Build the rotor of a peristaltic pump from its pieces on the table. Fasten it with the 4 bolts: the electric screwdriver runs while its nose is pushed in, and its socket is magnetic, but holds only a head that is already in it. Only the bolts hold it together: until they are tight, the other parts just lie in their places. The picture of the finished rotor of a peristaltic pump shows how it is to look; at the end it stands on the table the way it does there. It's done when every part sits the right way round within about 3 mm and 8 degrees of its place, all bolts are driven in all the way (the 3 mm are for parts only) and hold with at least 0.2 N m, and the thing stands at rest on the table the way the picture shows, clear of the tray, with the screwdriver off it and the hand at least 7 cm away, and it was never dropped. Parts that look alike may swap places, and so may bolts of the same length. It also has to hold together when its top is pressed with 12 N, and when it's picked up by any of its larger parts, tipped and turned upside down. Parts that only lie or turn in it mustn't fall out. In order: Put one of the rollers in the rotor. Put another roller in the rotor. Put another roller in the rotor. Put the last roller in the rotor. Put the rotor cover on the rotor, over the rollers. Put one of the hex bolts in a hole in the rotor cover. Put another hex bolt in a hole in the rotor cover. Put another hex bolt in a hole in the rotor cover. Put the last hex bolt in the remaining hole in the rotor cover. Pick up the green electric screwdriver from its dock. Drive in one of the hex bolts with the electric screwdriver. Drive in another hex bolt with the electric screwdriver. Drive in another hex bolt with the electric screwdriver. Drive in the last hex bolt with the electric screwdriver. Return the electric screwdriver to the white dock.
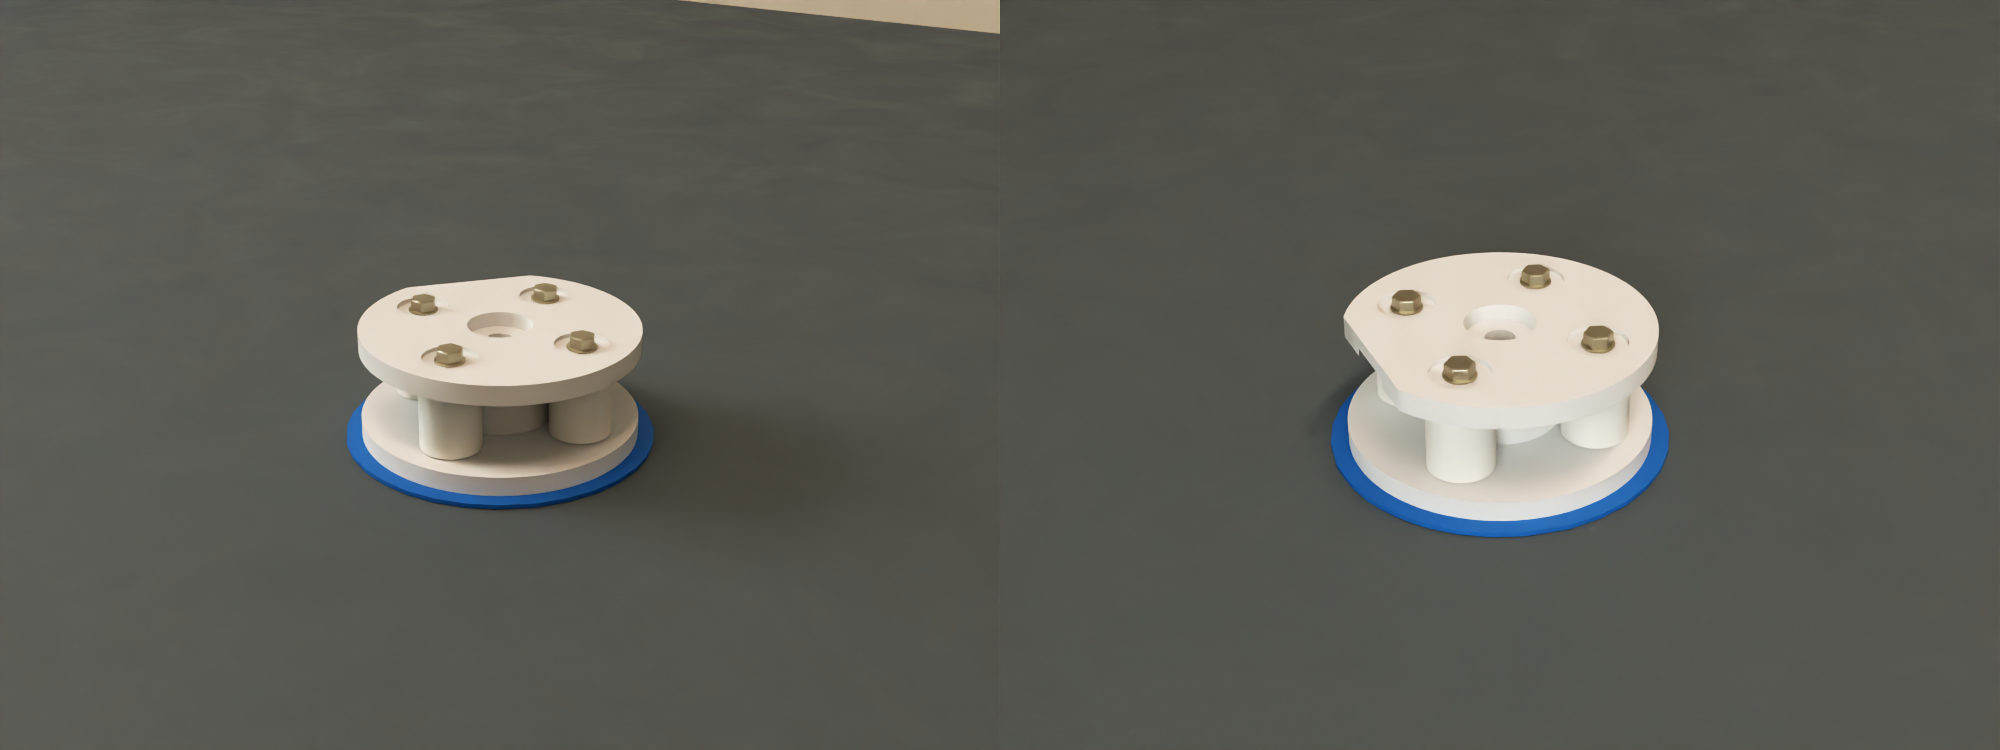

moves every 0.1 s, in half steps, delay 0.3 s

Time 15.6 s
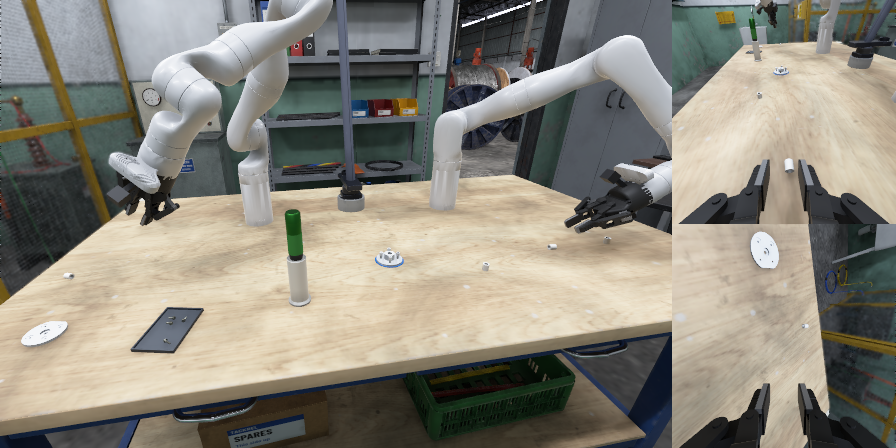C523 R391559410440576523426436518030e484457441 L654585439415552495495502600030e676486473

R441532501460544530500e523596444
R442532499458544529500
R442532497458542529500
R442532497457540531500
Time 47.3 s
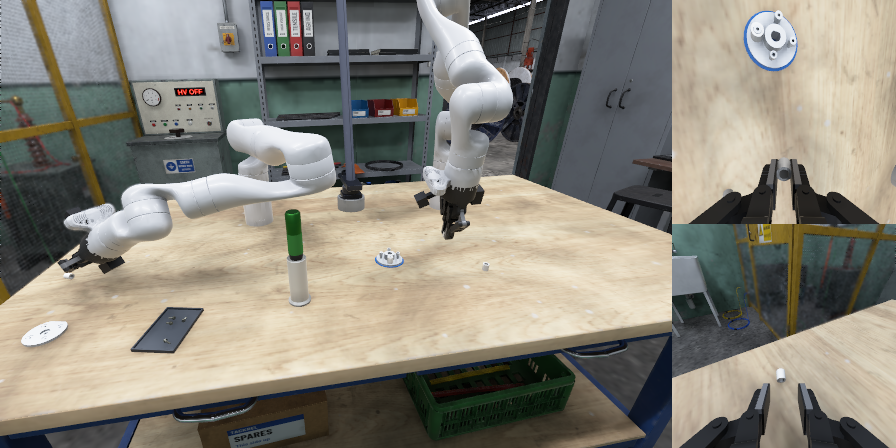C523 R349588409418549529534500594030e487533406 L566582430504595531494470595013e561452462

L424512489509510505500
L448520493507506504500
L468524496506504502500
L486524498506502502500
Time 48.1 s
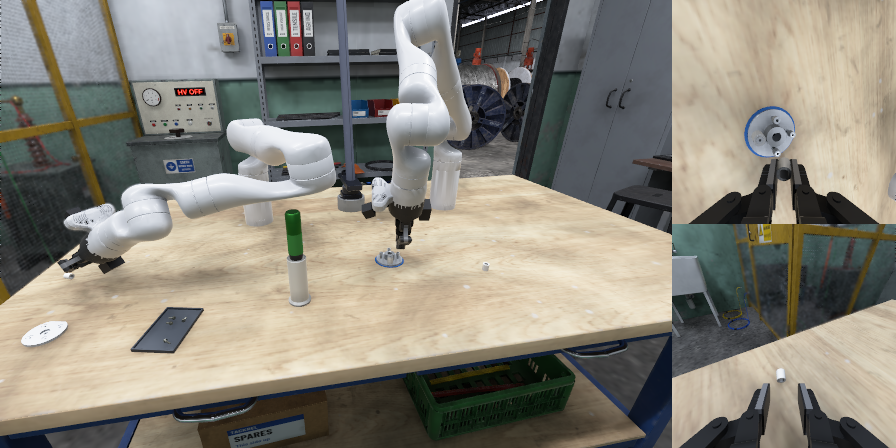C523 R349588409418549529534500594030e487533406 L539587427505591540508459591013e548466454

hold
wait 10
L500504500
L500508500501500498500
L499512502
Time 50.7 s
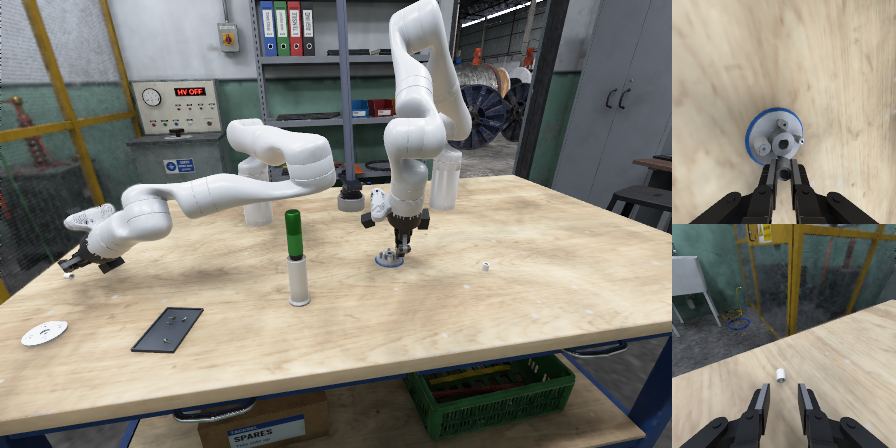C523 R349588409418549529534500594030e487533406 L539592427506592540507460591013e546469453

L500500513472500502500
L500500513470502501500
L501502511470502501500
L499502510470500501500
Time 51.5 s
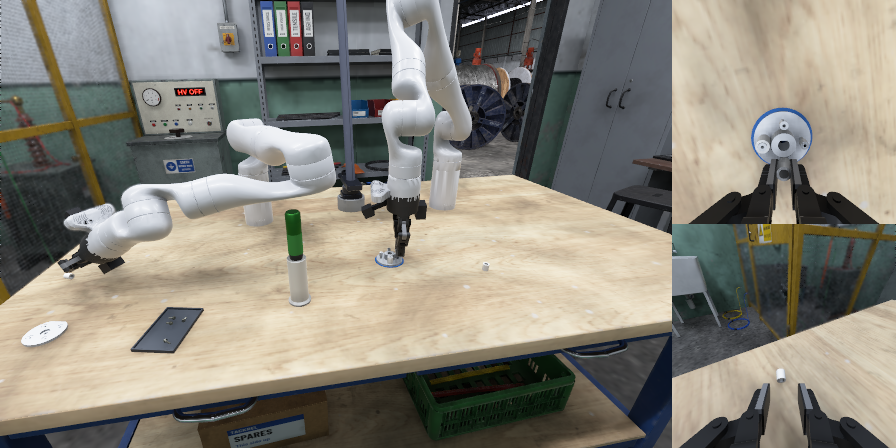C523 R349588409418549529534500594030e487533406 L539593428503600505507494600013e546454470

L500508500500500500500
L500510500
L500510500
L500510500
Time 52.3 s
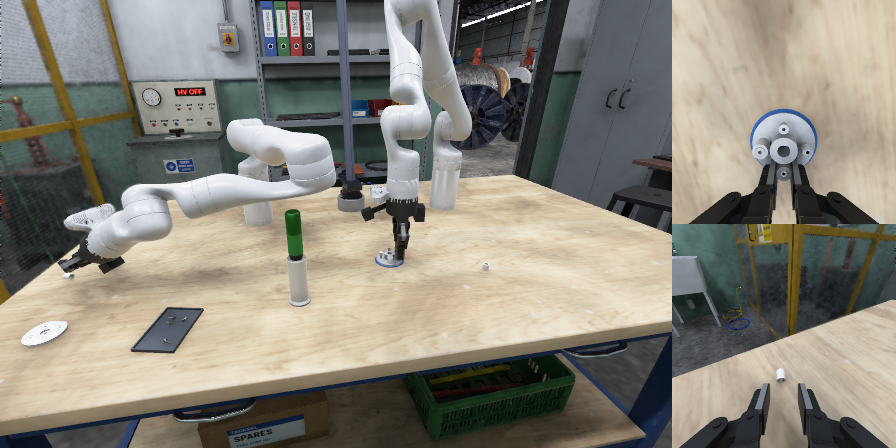C523 R349588409418549529534500594030e487533406 L540596429503600500508500600013e545453473

hold
hold
hold
hold
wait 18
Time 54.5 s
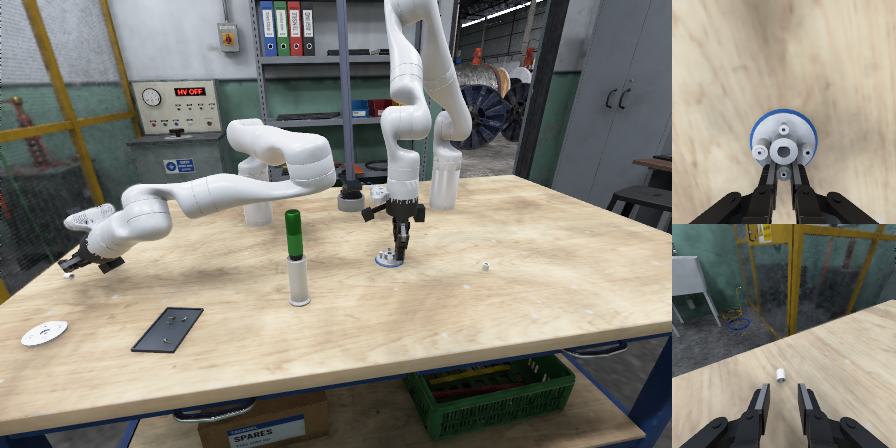C523 R349588409418549529534500594030e487533406 L540596429503600500508500600013e545453473

L500502500500500500514
L500502500500500500511
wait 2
L500498500
L500492500
L500482500
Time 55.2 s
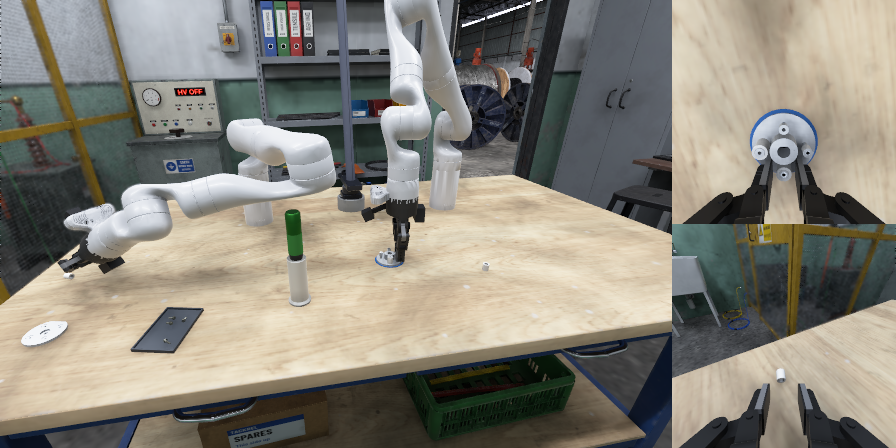C523 R349588409418549529534500594030e487533406 L540596429503600500508500600024e545453473

L500468500e502484521
L507460498500504500506
L523460494500512500500
L545466489500522500500
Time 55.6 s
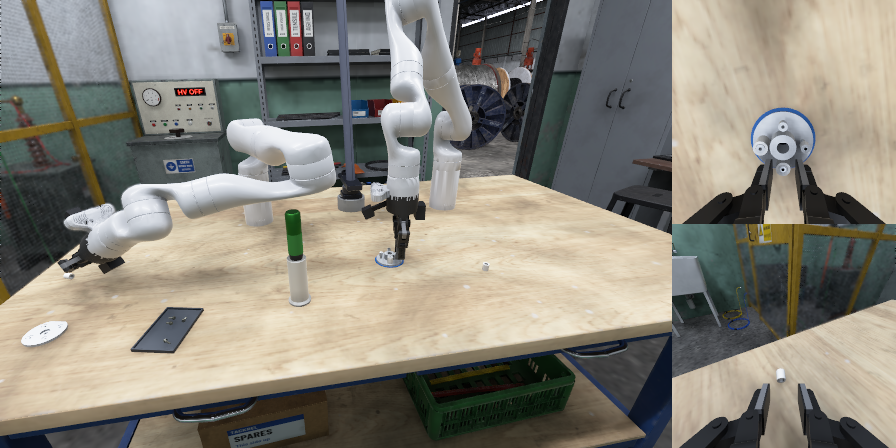C523 R349588409418549529534500594030e487533406 L540594429503600500508500600024e545452474

L570474483502532501500e580472478
L585482480502540501500e607474463
L595488476502544501500e617480460
L594490478502546501500e617486466
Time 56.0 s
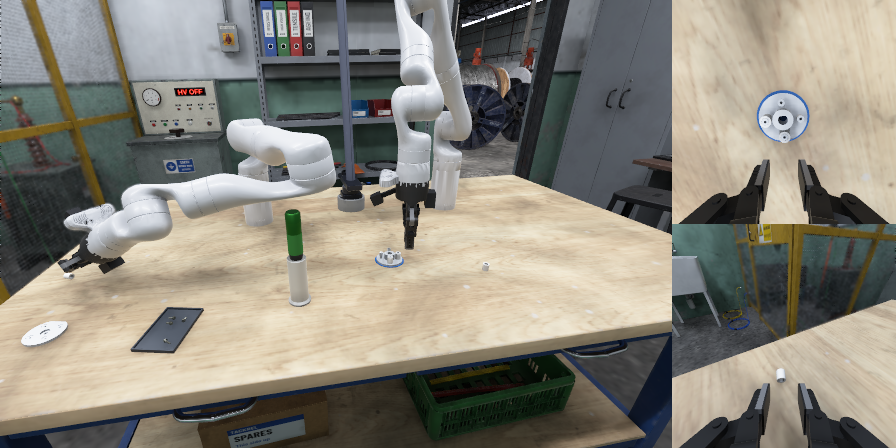C523 R349588409418549529534500594030e487533406 L547586427503600499520500598030e551447477

L599490476499546502500e619490473
L597490477499544502500e617494481
L594494478502542501500e608502482
L582502479502538501500e595508483
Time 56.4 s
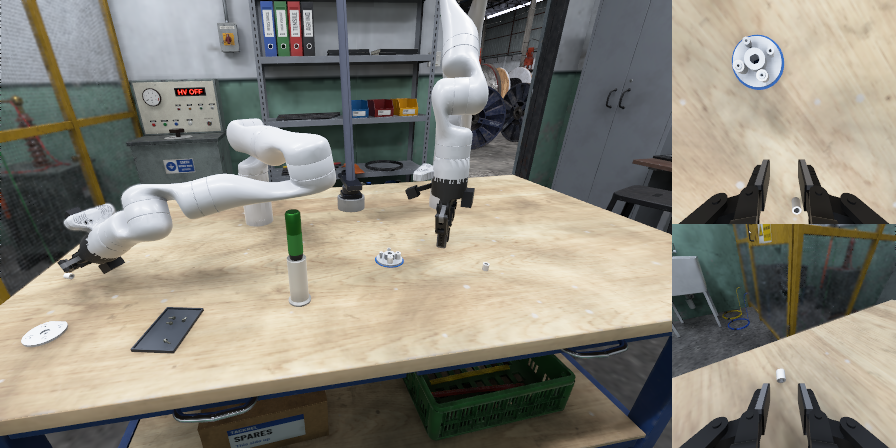C523 R349588409418549529534500594030e487533406 L567583422502600499551500586030e575442469

L561512485500528500500
L538520491500516500500
L518520495500508500500
L507516498
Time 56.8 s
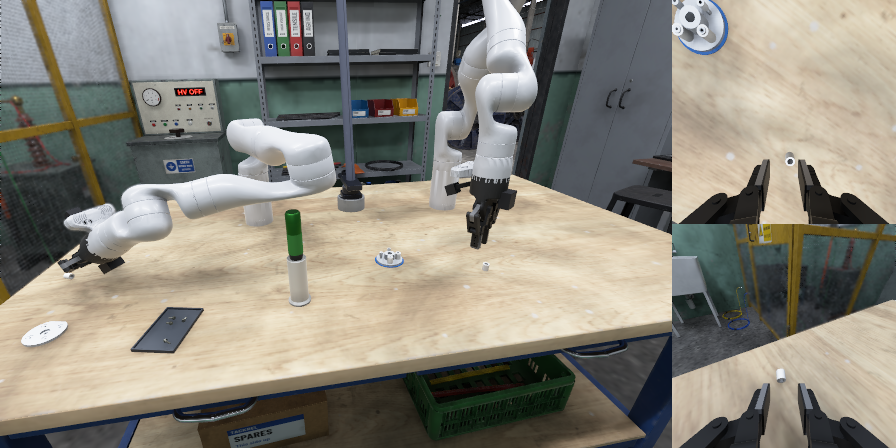C523 R349588409418549529534500594030e487533406 L586583417501600499574500567030e598442465

hold
L499502502
hold
hold
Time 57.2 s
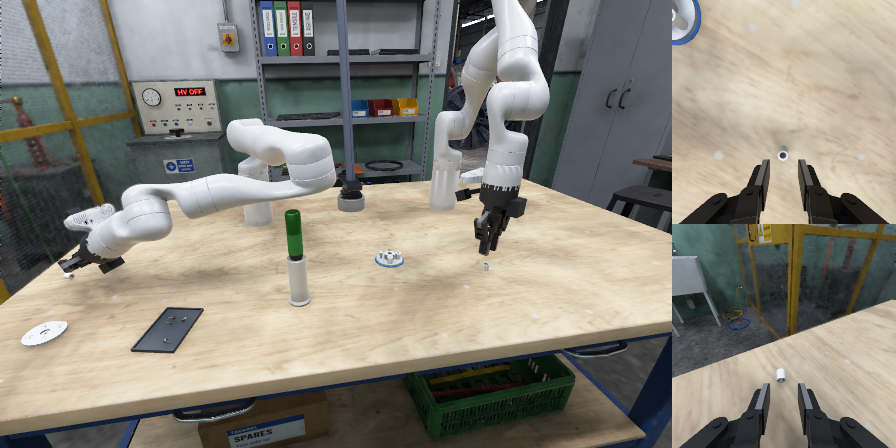C523 R349588409418549529534500594030e487533406 L590586416501600499578500562030e602445462

hold
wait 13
L501504498
L501510496
L503520497
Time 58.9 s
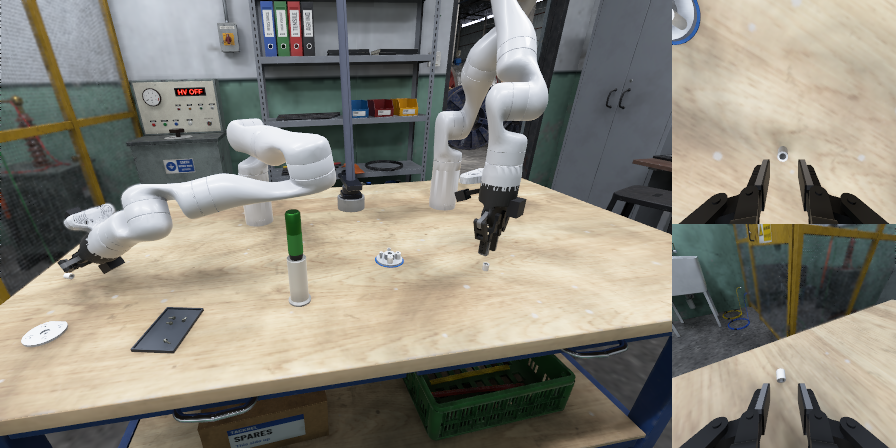C523 R349588409418549529534500594030e487533406 L590586416501600499578500563030e602445462

L504528495
L504536495
L504536493
L504530495
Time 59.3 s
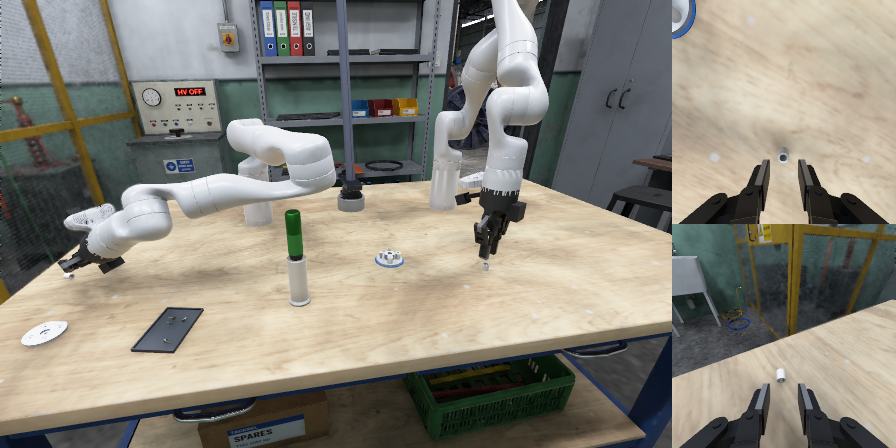C523 R349588409418549529534500594030e487533406 L590589415501600499578500563030e602446460

L501522496
L501514498
L500510500
hold
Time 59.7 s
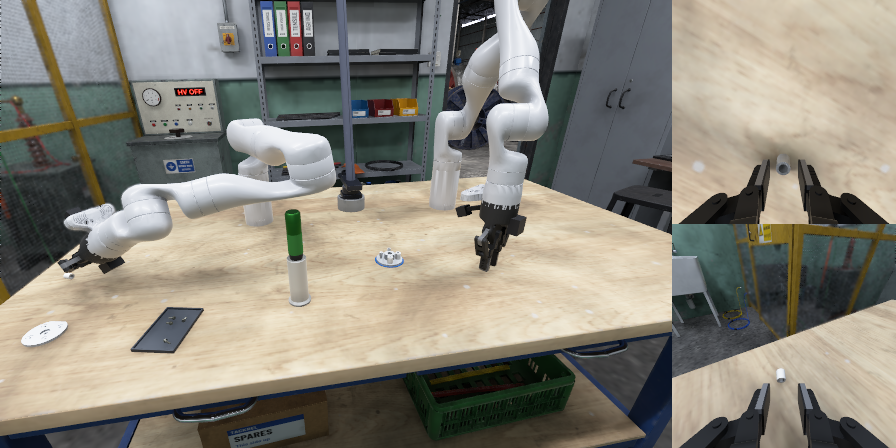C523 R349588409418549529534500594030e487533406 L591596414501600499578500563030e602451455

hold
L499502502500500500470
hold
hold
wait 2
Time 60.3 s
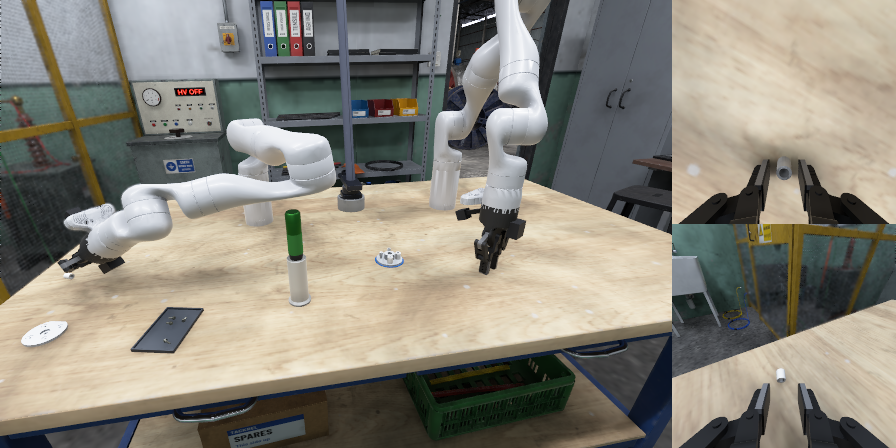C523 R349588409418549529534500594030e487533406 L591598414501600498578500563030e602452453

hold
hold
hold
hold
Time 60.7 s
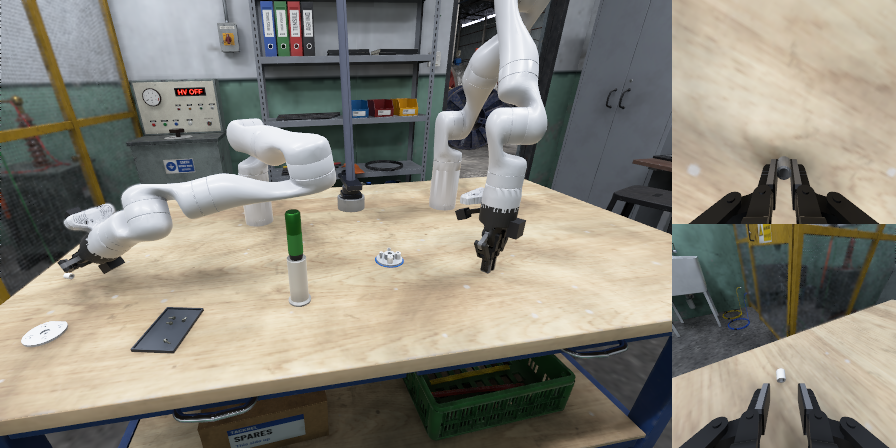C523 R349588409418549529534500594030e487533406 L591598414501600499578500563013e602452454

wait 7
L500500500
L498494499
L498480501
L498462499500498500500
L495456503501490502500
L486460506501480504500
L472468510501466504500
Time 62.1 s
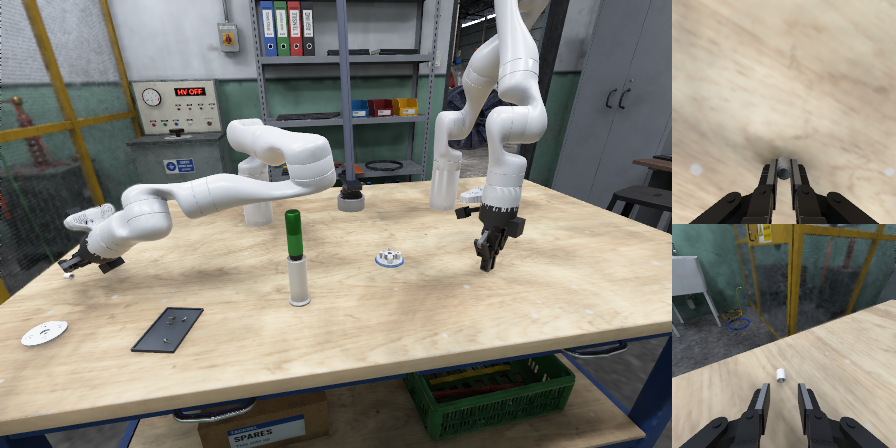C523 R349588409418549529534500594030e487533406 L590596414501600499578500563013e602451455

L460480515504450507500
L453488517503440509500
L451494518505434512500
L444494519505434512500e469490512
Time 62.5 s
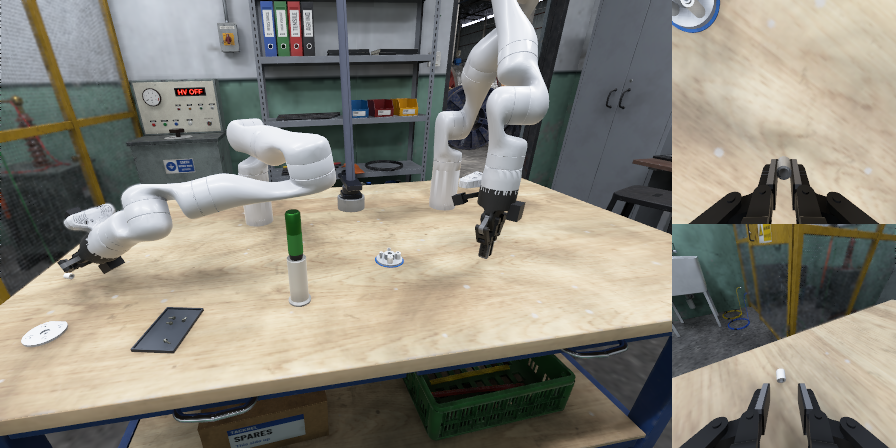C523 R349588409418549529534500594030e487533406 L587588416499600499568502574013e601446461

L446496521507432511500
L444494521509432511500
L446494521511434512500
L446494521511434512500
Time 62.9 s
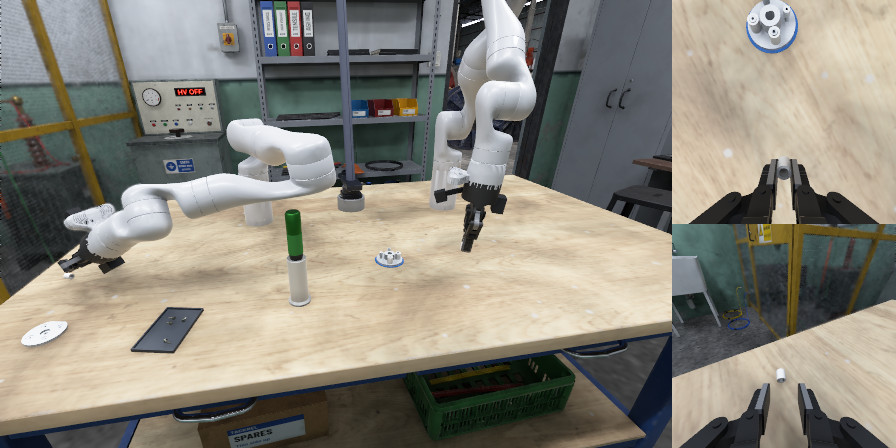C523 R349588409418549529534500594030e487533406 L576586420491600500526502597013e596443463

L446494521512434510500
L446494519514434510500
L446496521517434512500
L446494519518434510500
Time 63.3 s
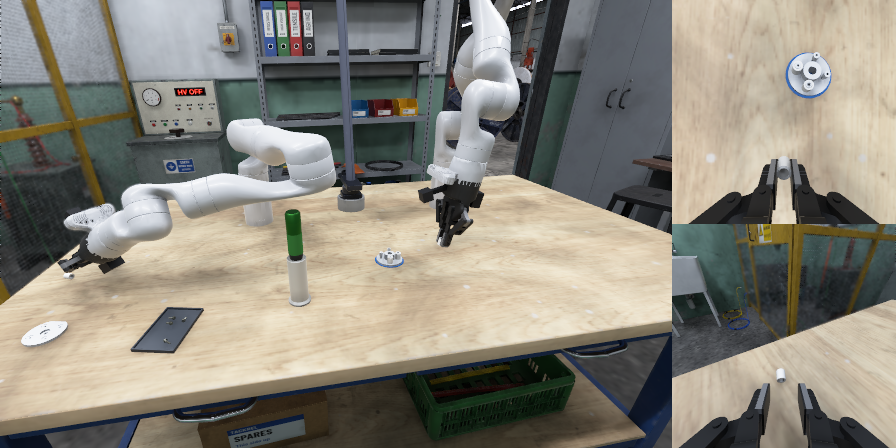C523 R349588409418549529534500594030e487533406 L563585425483599501475495597013e590442466

L446494521520434510500
L445494523520436510500
L446496519520436510500e472498510
L449498518520440510500
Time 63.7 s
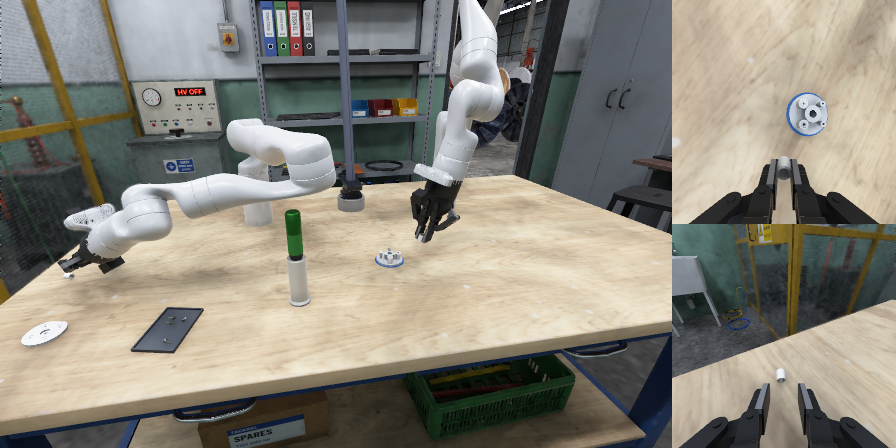C523 R349588409418549529534500594030e487533406 L551583429475597503433481571013e585441468

L457506516518448510500
L469514512516462509500
L479522508510478509500
L491522503504488507500
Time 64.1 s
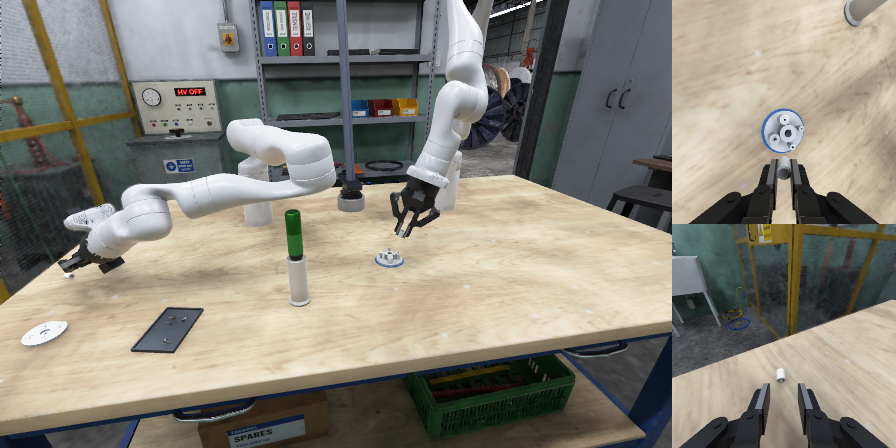C523 R349588409418549529534500594030e487533406 L538582433467594503410467529013e579441470

L498520501
L501510498
L502504501502500501500
hold
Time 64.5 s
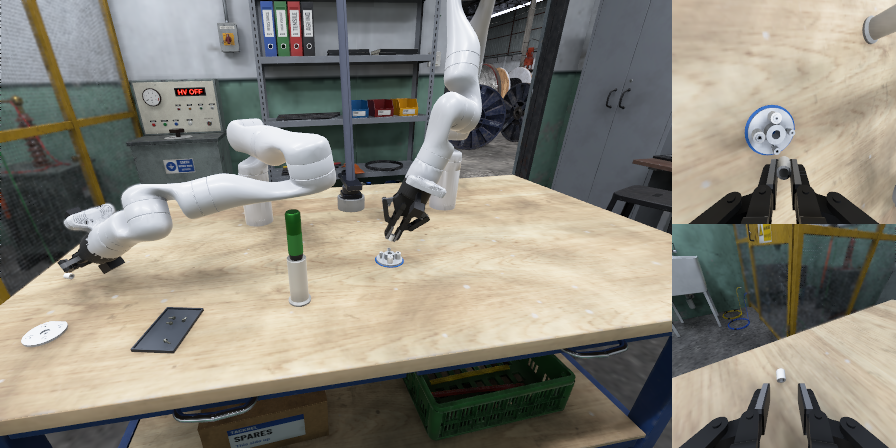C523 R349588409418549529534500594030e487533406 L533586435461592504408461507013e579443466

hold
hold
hold
hold
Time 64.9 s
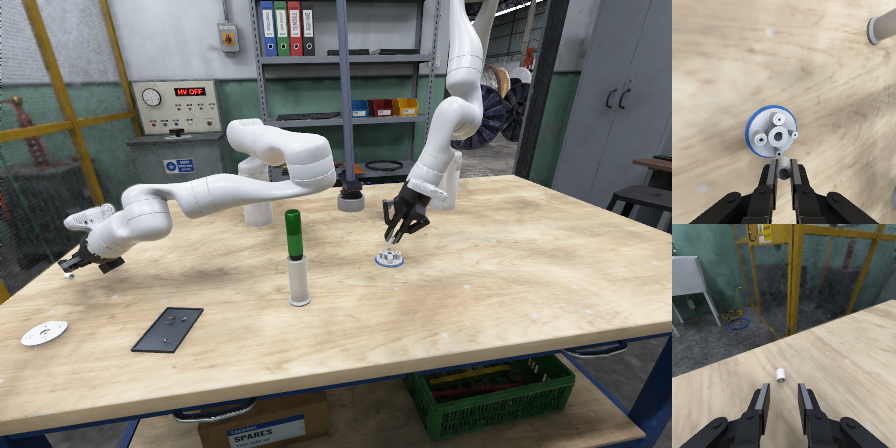C523 R349588409418549529534500594030e487533406 L534587435460592504409460506013e580444464

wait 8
L500504500
L500510500500502500500
L500512500
L501510498500502500500
L500512500502502501500
L500512500
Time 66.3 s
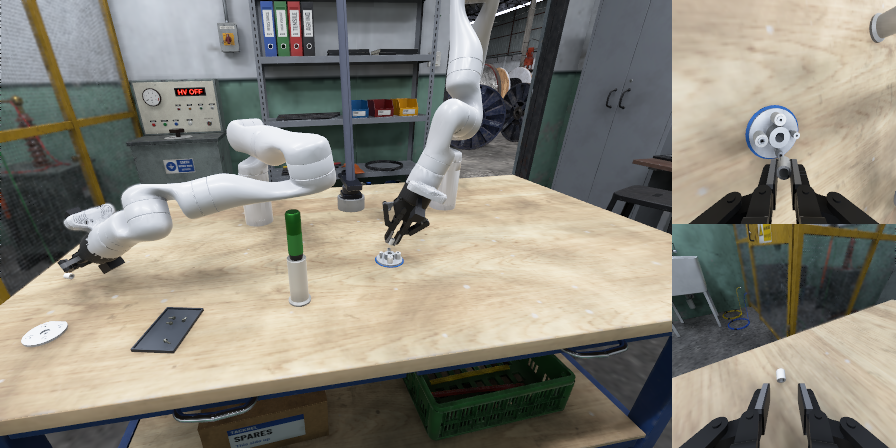C523 R349588409418549529534500594030e487533406 L534589435460592504409460507013e580445463

L500508500
L500506500
L499506502
L498504501
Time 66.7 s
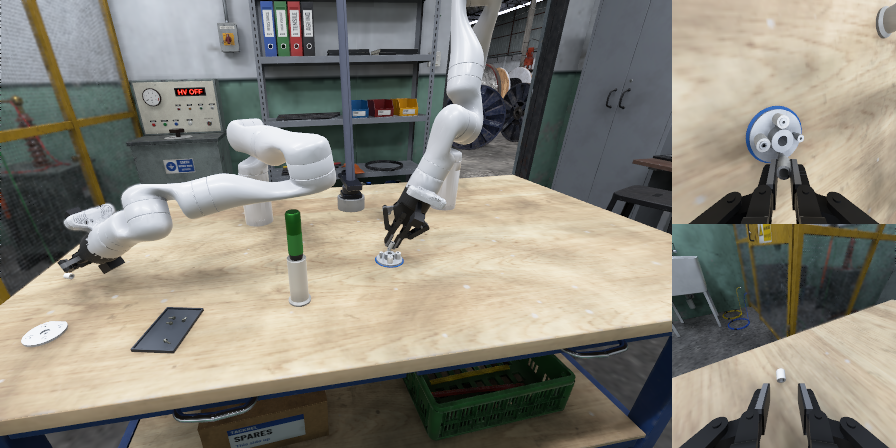C523 R349588409418549529534500594030e487533406 L534591435460591506409460507013e580447460

L496502501
L494502500
L494502500
L491502502500502494500
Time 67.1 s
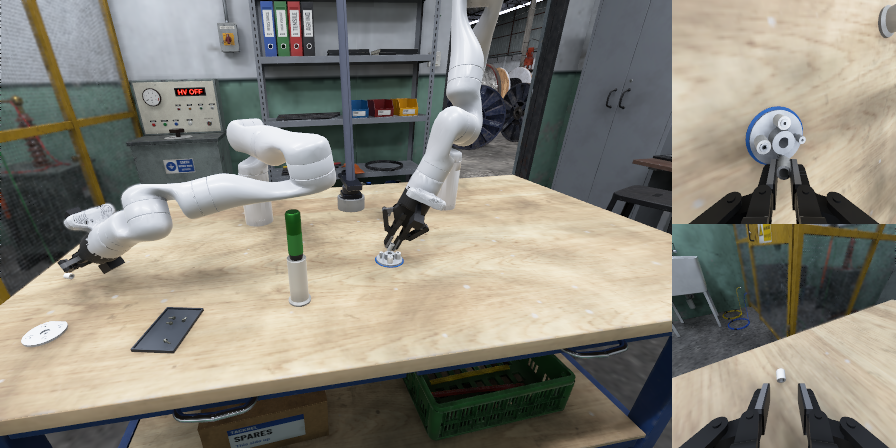C523 R349588409418549529534500594030e487533406 L533592435460591505409460507013e580448459

L489502501499502481500e416494535
L489502501498502472500e383494556
L487504500497500470500e381502562
L489504501496500472500e390510559
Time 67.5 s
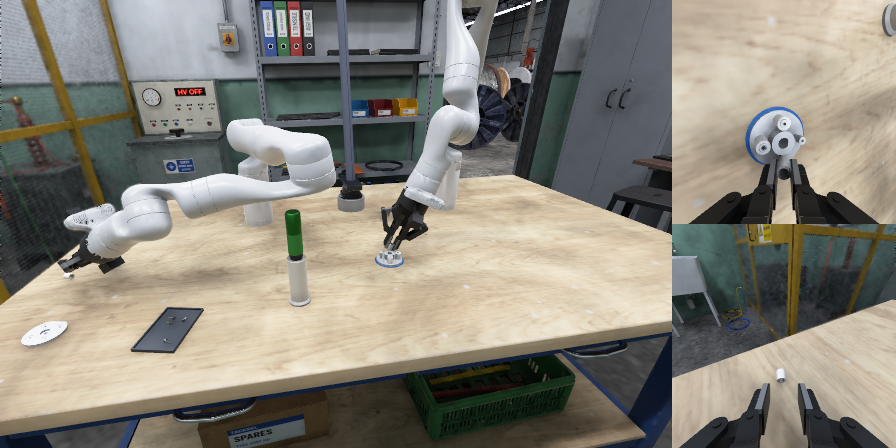C523 R349588409418549529534500594030e487533406 L533592435464593506407464507013e578447460

L489504501496502472500
L491504502496502472500
L494506500498500479500
L496506501499500489500e474512511
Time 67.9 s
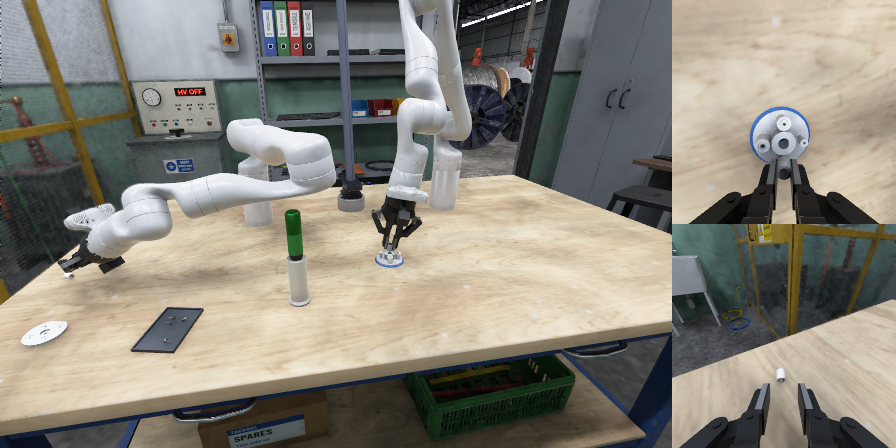C523 R349588409418549529534500594030e487533406 L532592435486599504401486507013e553448473

L498508499499500496500
L500508500
L500510500
L500510500
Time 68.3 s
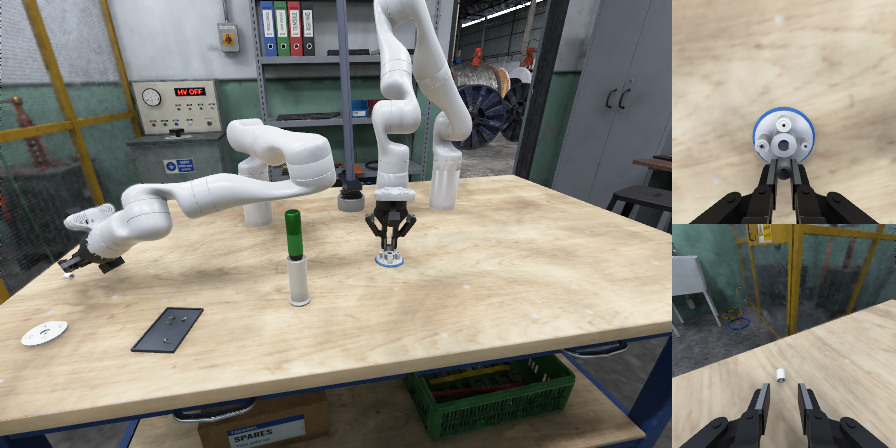C523 R349588409418549529534500594030e487533406 L532594435500600502400500508013e540452481

L500510500
L500508500
hold
hold
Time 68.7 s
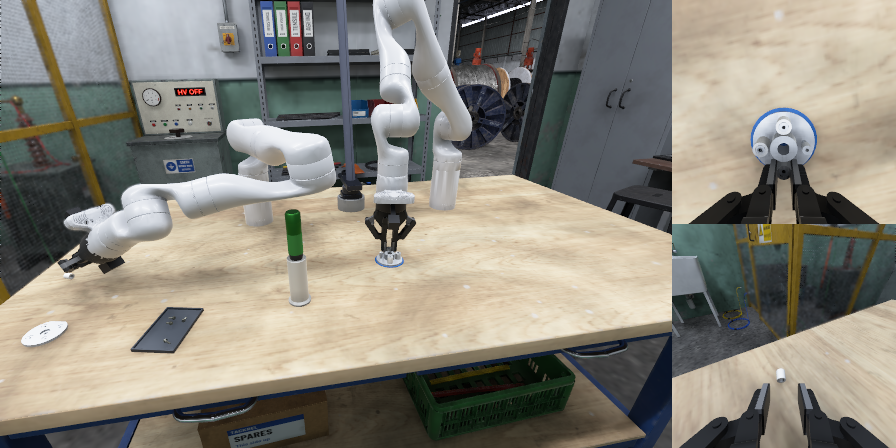C523 R349588409418549529534500594030e487533406 L531596435501600502400500508013e539453480

hold
hold
hold
hold
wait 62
